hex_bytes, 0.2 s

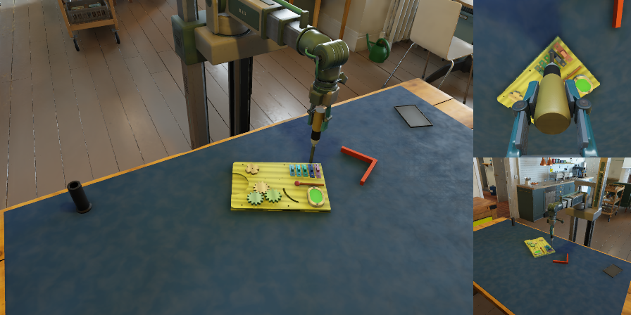R 251 666 887, 0 100 -1, 72 0 -69, 34. Base. Camera 872, 0 67 74, 100 0 0

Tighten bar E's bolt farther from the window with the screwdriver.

8107FD835800800800BEC800800800
